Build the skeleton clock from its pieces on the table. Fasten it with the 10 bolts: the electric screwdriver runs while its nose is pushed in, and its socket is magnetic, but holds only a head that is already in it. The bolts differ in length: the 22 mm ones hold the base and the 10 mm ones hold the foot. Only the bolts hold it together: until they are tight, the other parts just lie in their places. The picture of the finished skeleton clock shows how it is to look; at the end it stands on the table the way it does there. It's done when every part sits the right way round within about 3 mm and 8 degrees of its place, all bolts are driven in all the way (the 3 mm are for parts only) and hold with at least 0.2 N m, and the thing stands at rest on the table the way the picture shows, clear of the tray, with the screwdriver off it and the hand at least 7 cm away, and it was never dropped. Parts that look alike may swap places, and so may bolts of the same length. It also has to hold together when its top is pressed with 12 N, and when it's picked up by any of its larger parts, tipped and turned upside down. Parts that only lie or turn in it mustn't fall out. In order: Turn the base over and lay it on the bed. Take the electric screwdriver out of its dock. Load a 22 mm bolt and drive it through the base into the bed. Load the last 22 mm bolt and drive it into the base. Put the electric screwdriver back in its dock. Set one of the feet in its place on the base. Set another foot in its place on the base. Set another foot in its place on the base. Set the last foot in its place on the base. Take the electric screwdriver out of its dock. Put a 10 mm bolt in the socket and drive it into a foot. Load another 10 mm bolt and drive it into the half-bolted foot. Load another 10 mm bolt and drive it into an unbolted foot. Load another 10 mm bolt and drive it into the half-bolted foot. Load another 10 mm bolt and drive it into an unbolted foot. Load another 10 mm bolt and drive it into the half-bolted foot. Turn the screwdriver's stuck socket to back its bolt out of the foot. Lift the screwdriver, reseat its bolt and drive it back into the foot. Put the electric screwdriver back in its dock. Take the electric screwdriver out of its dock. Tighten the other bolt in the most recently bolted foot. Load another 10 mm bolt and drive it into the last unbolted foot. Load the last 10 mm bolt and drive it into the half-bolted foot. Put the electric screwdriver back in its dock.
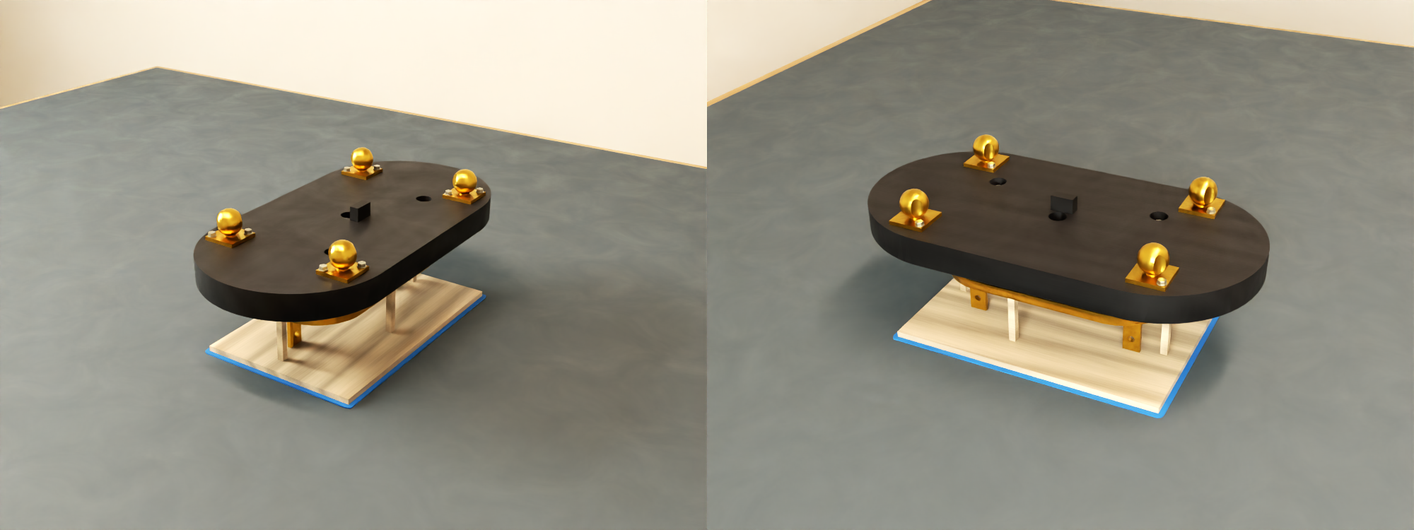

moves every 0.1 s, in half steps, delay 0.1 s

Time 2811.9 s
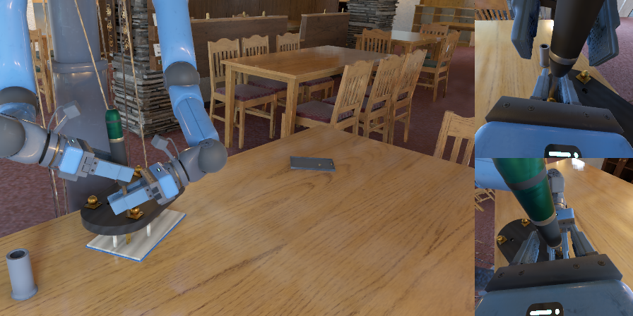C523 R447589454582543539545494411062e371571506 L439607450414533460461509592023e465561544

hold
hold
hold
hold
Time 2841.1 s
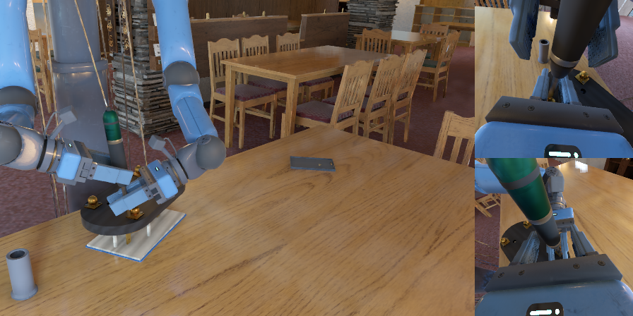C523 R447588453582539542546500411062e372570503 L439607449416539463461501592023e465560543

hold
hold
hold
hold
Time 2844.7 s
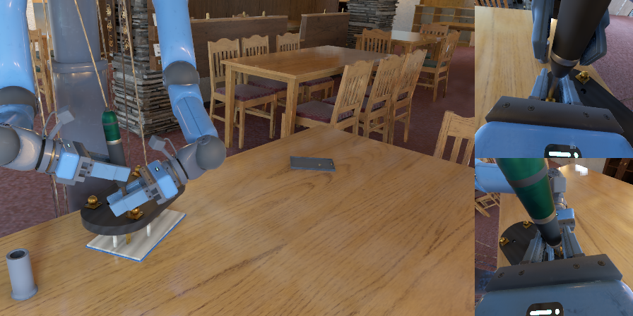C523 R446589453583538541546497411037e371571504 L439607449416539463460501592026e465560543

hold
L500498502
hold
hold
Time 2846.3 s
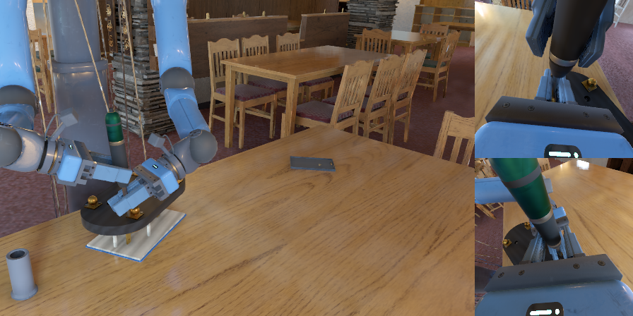C523 R447588452581539544546506411038e372569501 L440607447428539443438501579014e461567554

R502498498 L499500496500484500500
R500498500500502498500 L500500498500484500500
R498498500497502496500 L500500498500484500500
R498498500497502496500 L502500498500484500500
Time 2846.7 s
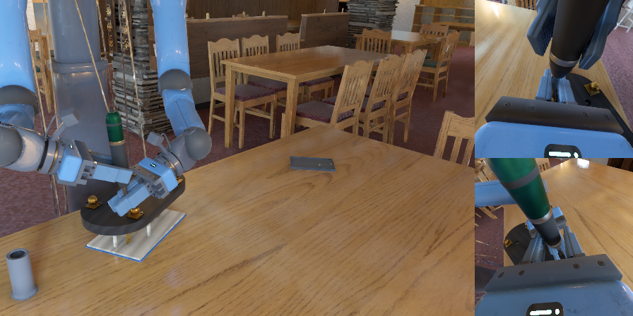C523 R447588452581539544546506411038e373569500 L441607447435539435430502571014e459569559

R502498498500500500500 L502500498500484502500
R503500495503500504500 L501502496502482502500
R505500495503500504500 L501502496502482500500
R504500497503500504500 L499502496500484500500
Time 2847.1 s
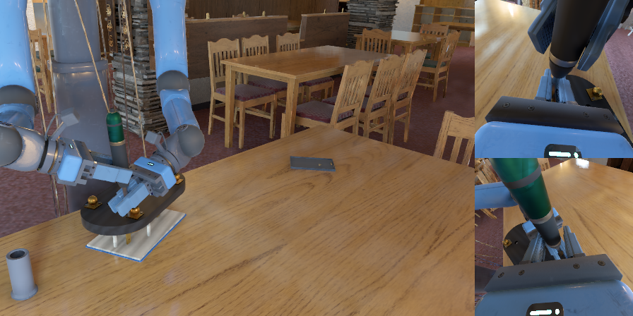C523 R447588451580540544546506411038e373569500 L442607446444539427421502562014e457570564

R502500498 L499502496500486502500
R498498500500502498500 L500502498500486502500
R496498501497502494500 L502502498500484500500
L504502497500482500500
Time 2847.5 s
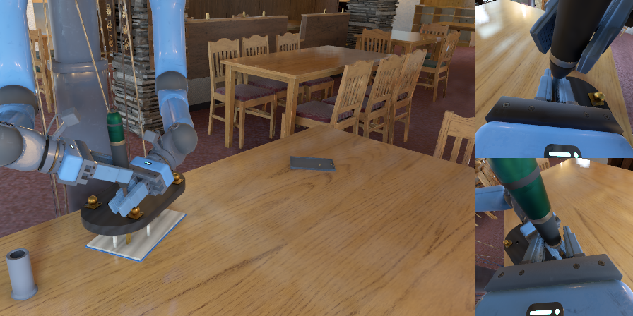C523 R447588452581540544546507411037e373569500 L442607445452539421415502553014e455572568

R500500498500500500500 L504504497502482502500
R504500497503500504500 L504502497502486502500
R504500497
L500502498501498504500
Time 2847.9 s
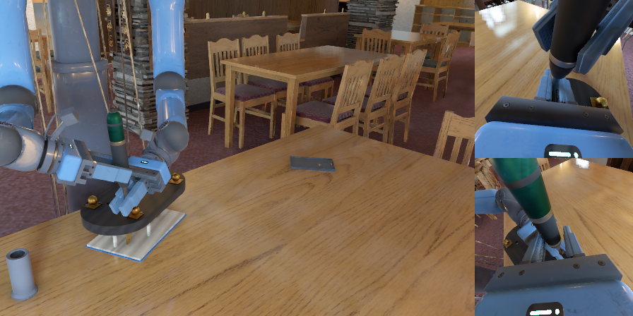C523 R447588451580540544545507411038e373569500 L443607445462539416410503543014e454572572

hold
hold
hold
hold
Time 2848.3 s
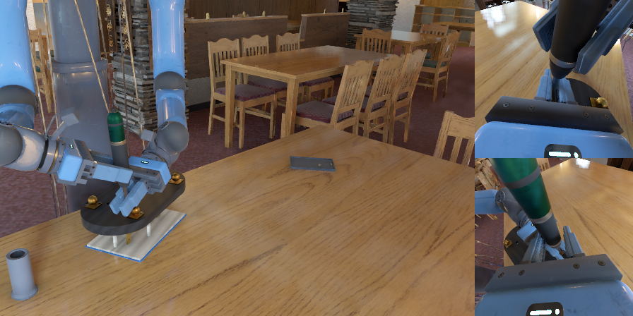C523 R447588451580540544546507411038e373569500 L443607445461539416410502543014e454572572

R502500498500500500524 L498502498502500502514
L498502498502500502509
hold
hold
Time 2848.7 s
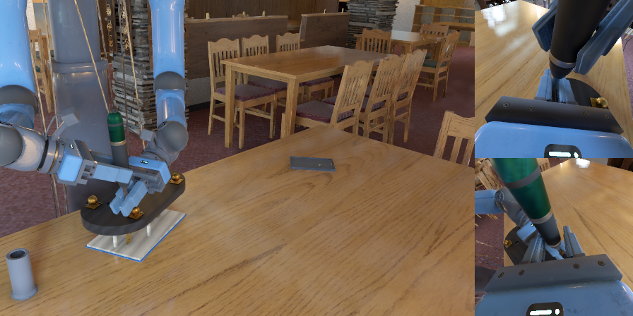C523 R448588451580540544546507411038e373569500 L443607445462540416409503542016e453572572

hold
L500500500
hold
R499498504498500500500
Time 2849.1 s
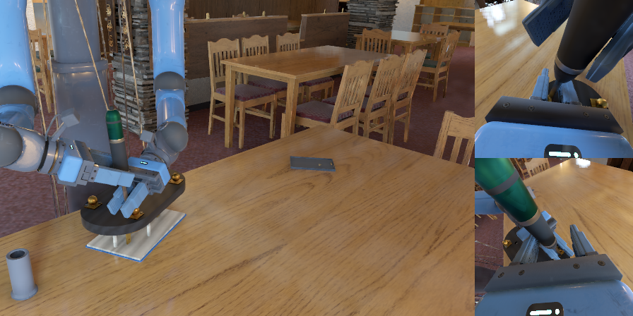C523 R448588451580540544546507411062e373569500 L443607445462540416409502542023e453572572

R499500504498500498500 L500500502500502502500
R499502504498500498500 L498500502500512502500
R497502505496500499500 L494500503500524500500
R497500505496500499500 L492498503500530500500
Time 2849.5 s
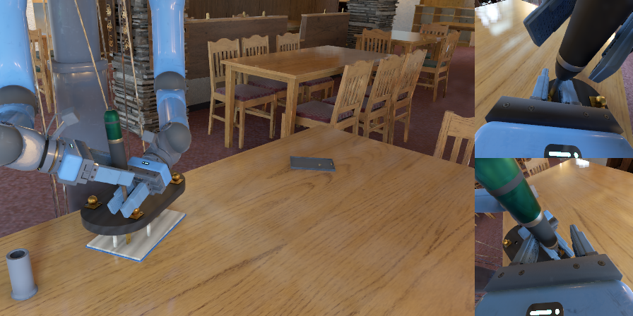C523 R447588452581540544546505411062e372570501 L443608445456539419412501548023e454572571

R497500505498500498500 L493498505500532502500
R499500504498500498500 L493498505502532502500
L493500505502532502500
L493500505502532502500
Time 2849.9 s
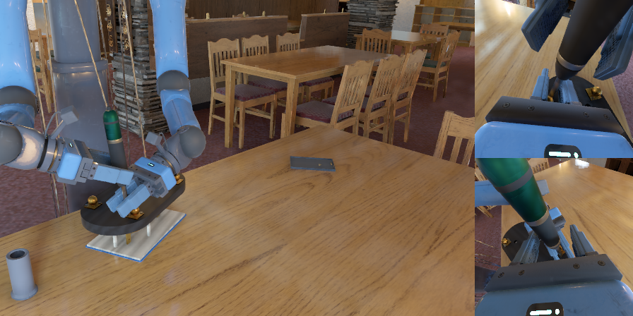C523 R447588453581540543546502411062e372570502 L441607446438539432426500567023e457570563

L493500507500532500500
L493498509500532500500
L493500509502532500500
L495500509502532500500
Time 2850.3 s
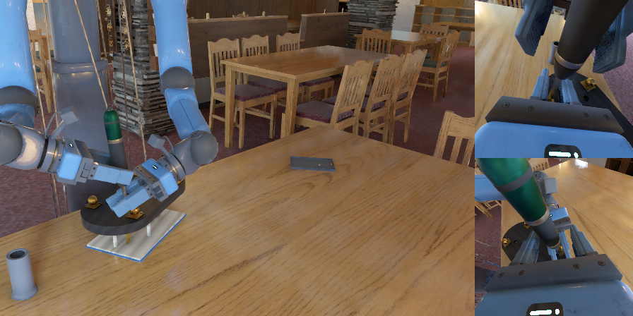C523 R447589453581540543546502411062e372570503 L439607448423539449444500583023e461566553

L495500509502532500500
L497500505502522500500
hold
L500500502
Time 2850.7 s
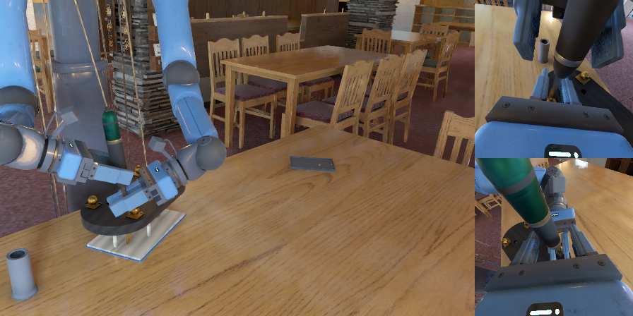C523 R447589453581540543546503411062e372570503 L439607449415539464461499592023e465560542

hold
hold
hold
hold
